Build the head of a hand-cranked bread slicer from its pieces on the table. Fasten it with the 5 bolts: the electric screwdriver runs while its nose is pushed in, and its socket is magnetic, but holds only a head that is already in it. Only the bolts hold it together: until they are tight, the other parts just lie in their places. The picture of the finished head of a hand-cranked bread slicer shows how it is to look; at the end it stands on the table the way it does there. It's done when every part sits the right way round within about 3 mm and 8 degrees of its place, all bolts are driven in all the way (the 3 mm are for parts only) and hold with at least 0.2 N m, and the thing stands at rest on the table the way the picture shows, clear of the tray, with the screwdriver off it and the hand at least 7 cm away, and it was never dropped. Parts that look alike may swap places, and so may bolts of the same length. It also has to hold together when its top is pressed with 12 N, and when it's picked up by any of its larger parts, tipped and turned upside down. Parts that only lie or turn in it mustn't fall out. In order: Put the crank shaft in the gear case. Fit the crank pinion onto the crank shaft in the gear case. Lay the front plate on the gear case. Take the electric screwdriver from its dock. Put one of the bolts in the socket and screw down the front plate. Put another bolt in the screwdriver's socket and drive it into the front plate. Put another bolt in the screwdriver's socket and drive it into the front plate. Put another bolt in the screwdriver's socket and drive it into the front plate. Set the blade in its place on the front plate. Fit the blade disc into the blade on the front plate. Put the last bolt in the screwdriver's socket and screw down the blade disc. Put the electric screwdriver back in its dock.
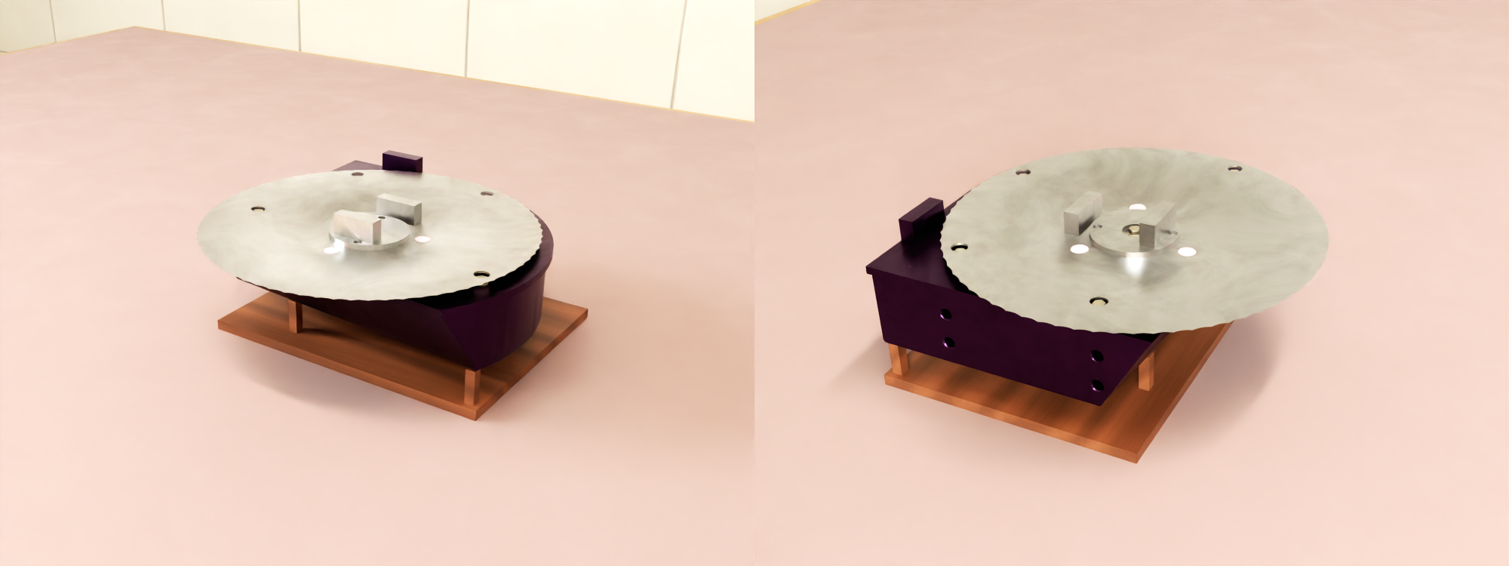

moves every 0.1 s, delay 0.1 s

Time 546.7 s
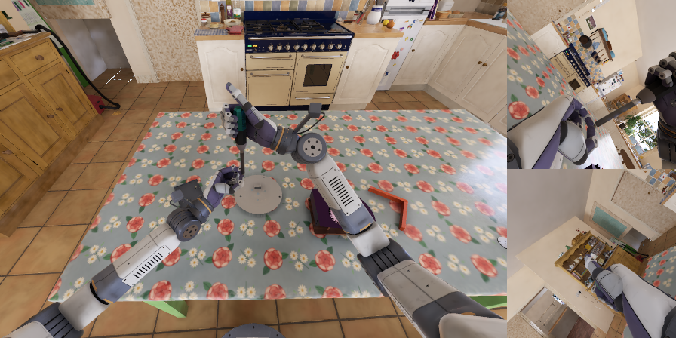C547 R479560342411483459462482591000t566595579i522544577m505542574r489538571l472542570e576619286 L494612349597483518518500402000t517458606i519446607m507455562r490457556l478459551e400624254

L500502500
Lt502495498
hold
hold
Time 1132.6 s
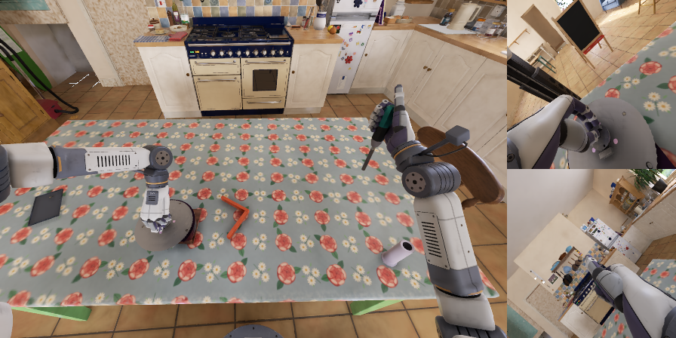C547 R573567367425491565566485574000t565595579i522548578m505545576r489542573l471543571e602624251 L424647328500600499503501600003t515461624i524443625m506442625r490457556l478458551e388556299

L501504501494500499500
L501505501495500499500t502488496i499506498
L500504500
hold
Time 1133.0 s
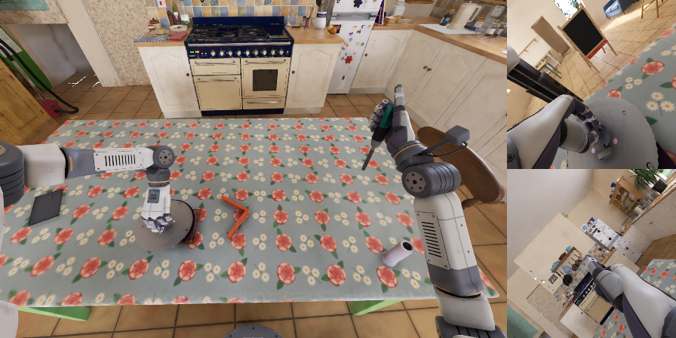C547 R573567367425491565566485574000t565595579i522548578m505545576r489542573l471543571e602624251 L424649328502600491504509600003t515461623i523443625m506443625r490457556l478458551e391559301

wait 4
Lt501488496
hold
hold
hold
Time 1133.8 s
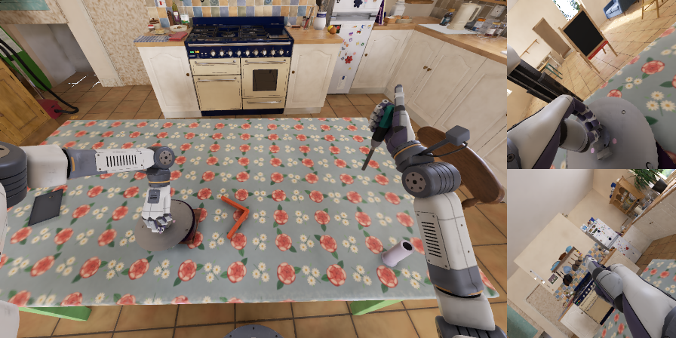C547 R573567367425491565566485574000t565595579i522548578m505545576r489542573l471543571e602624251 L424649328502600490504509599003t516461624i523443625m506443625r490457556l478458551e391559302

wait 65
Lt500488496
hold
hold
hold
hold
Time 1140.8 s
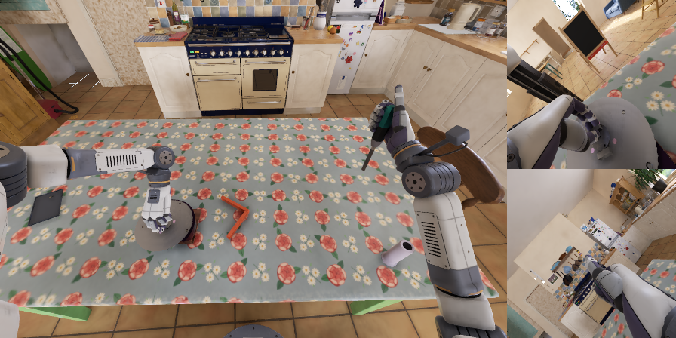C547 R573567367425491565566485574000t565595579i522548578m505545576r489542573l471543571e602624251 L424649328502600490504509599003t515461624i523443625m506443625r490457556l478458551e391559302

hold
Lt501488495
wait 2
Lt501488496
hold
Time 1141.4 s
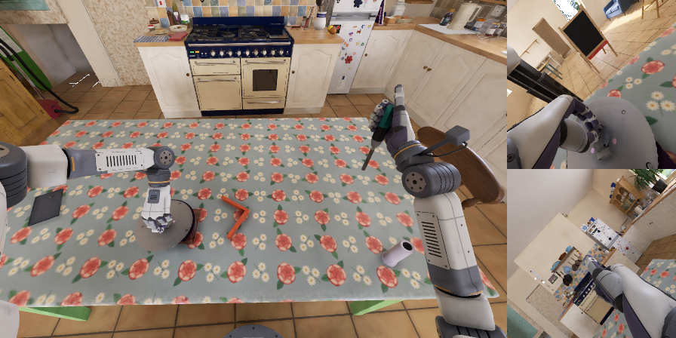C547 R573567367425491565566485574000t565595579i522548578m505545576r489542573l471543571e602624251 L424649328502600490504509599003t515461623i523443625m506443625r490457556l478458551e391559302

hold
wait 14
Lt502488496
hold
Li499506498
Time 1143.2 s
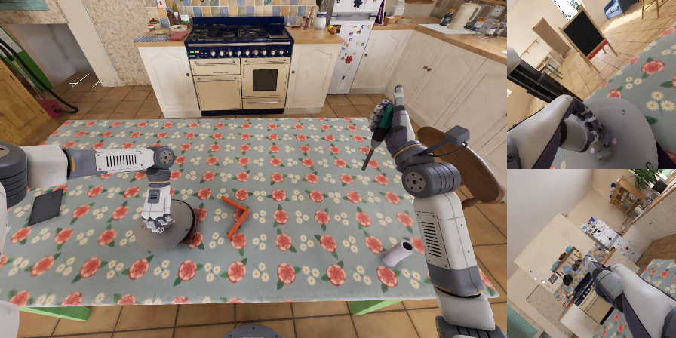C547 R573567367425491565566485574000t565595579i522548578m505545576r489542573l471543571e602624251 L424649328502600490504509599003t515461624i523443625m506443625r490457556l478458551e391559302

hold
hold
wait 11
Lt501488495
hold
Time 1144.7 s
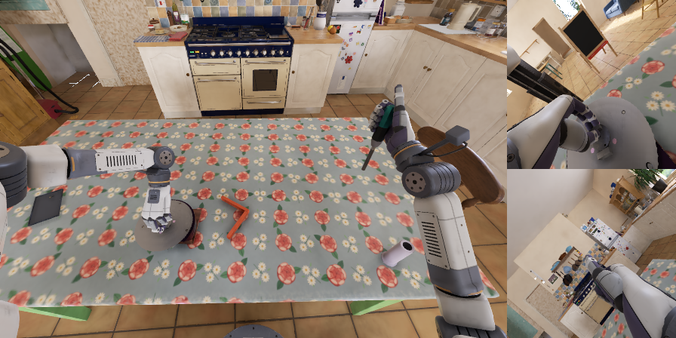C547 R573567367425491565566485574000t565595579i522548578m505545576r489542573l471543571e602624251 L424649328502600490504509599003t516461624i523443625m506443625r490457556l478458551e391559302

hold
Lt501488496
hold
hold
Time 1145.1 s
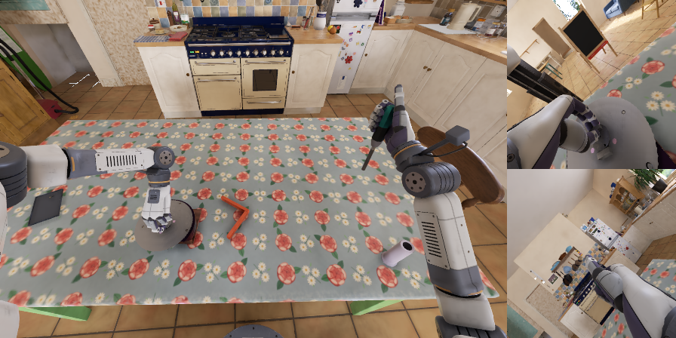C547 R573567367425491565566485574000t565595579i522548578m505545576r489542573l471543571e602624251 L424649328502600490504509599003t516461623i523443625m506443625r490457556l478458551e391559302

hold
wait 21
Lt500488496
hold
hold
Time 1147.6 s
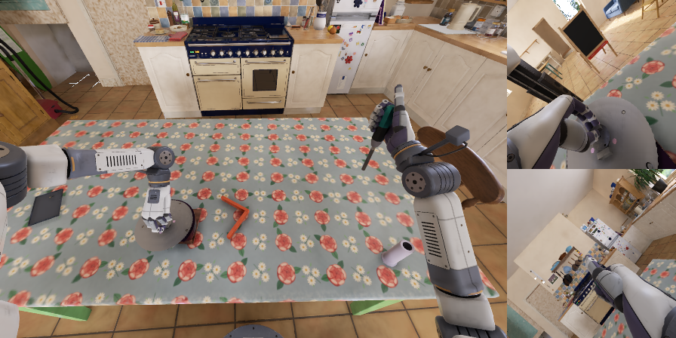C547 R573567367425491565566485574000t565595579i522548578m505545576r489542573l471543571e602624251 L424649328502600490504509599003t515461624i523443625m506443625r490457556l478458551e391559302

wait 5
Lt501488495
hold
hold
hold
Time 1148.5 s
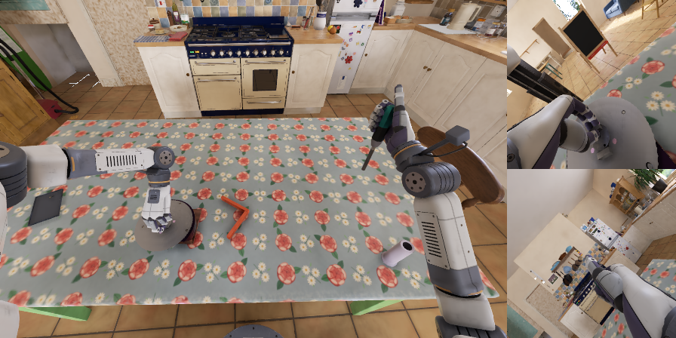C547 R573567367425491565566485574000t565595579i522548578m505545576r489542573l471543571e602624251 L424649328502600490504509599003t515461623i523443625m506443625r490457556l478458551e391559302

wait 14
L500500500501500500500
L500500500502500501500t501489496
L500500501502500501500m499506497
hold
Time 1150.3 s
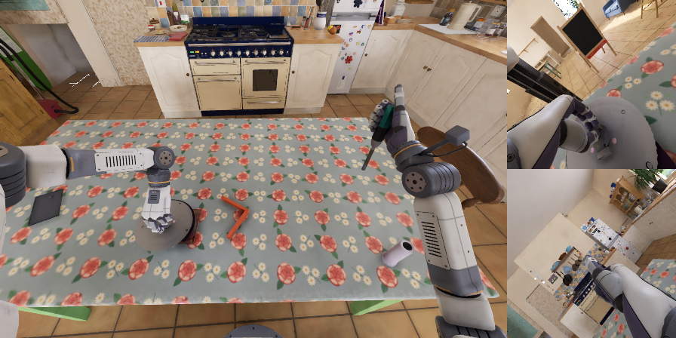C547 R573567367425491565566485574000t565595579i522548578m505545576r489542573l471543571e602624251 L424649328501600492504508600003t515461623i523443625m506443625r490457556l478458551e391559301

L500501500
L499501500
L499501499
L500500499
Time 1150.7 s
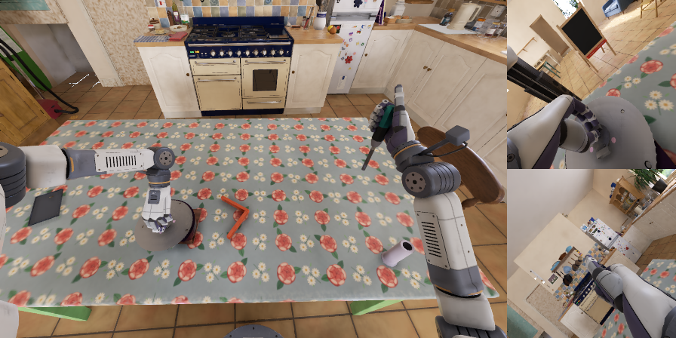C547 R573567367425491565566485574000t565595579i522548578m505545576r489542573l471543571e602624251 L424649328501600493504507600003t515461623i523443625m506443625r490457556l478458551e390559301

hold
L499500499
L499500499501500500500
L500501499503500500500
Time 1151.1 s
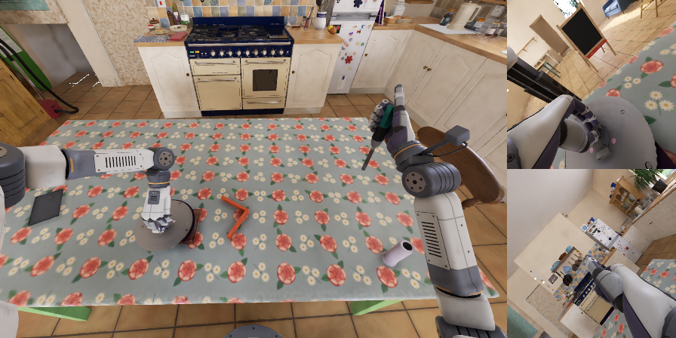C547 R573567367425491565566485574000t565595579i522548578m505545576r489542573l471543571e602624251 L424650328501600493504507600003t515461623i523443625m506443625r490457556l478458551e390559301

L502501499504497500500
L502500499503494501500
L500500499503500501500
L498500499503509500500
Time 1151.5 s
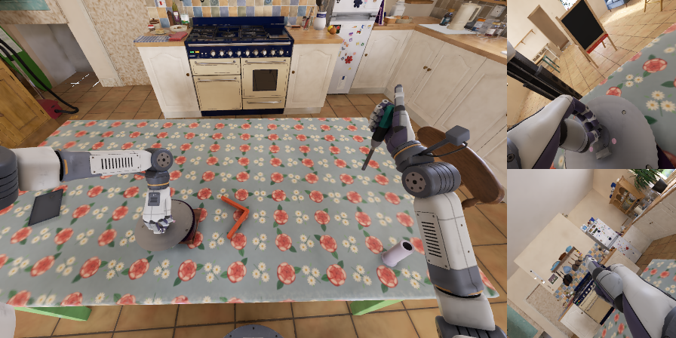C547 R573567367425491565566485574000t565595579i522548578m505545576r489542573l471543571e602624251 L424650328500600497499503600003t515461623i523443625m506443625r490457556l478458551e389559300

L499500499502505500500m500505498
L501499499500495500500
L501500499500495500500
L499500500500502500500
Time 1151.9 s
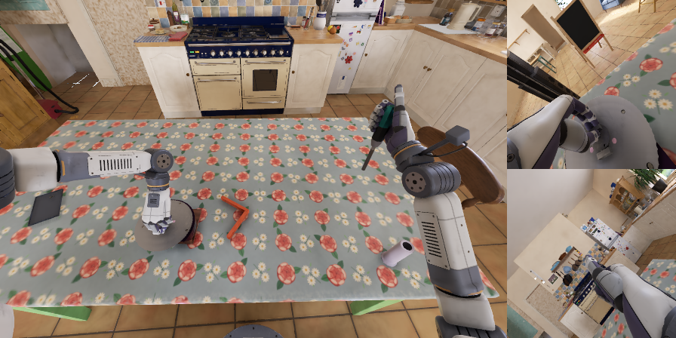C547 R573567367425491565566485574000t565595579i522548578m505545576r489542573l471543571e602624251 L424650327500600499502501600003t515461623i523443625m506443625r490457556l478458551e388559299

hold
L500499500500500500500
hold
hold
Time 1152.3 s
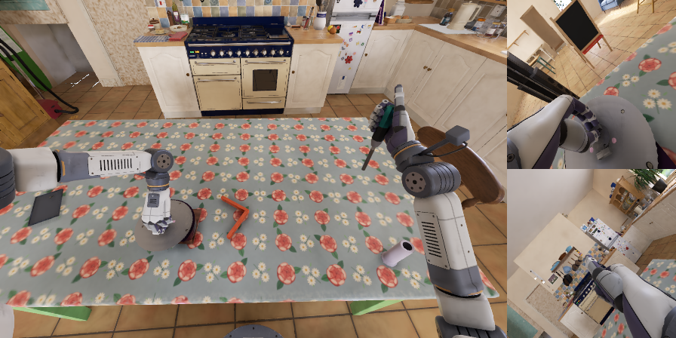C547 R573567367425491565566485574000t565595579i522548578m505545576r489542573l471543571e602624251 L424650327500600500504500600003t515461623i523443625m506443625r490457556l478458551e388559299

hold
hold
L500500500
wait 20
Lm500506497
hold
hold
